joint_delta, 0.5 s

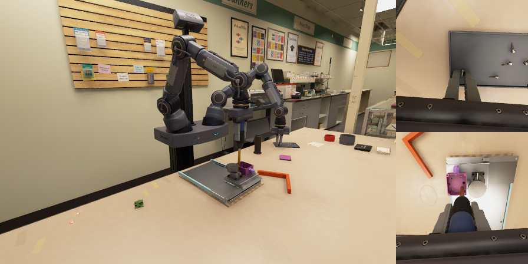R joints -20 41 -10 85 -15 59 15, 524 -125 961, -1 -1 -100, 10 -100 0, 32. L joints 41 42 7 100 -38 31 -57, 403 428 775, 2 -3 -100, 79 61 -1, 9. Torso joints 530. Base. Camera 990 -696 1163, -78 58 -24, 61 79 -4

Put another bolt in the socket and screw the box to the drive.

R500502500502500495501490 L500500500500500500500501 B500500500
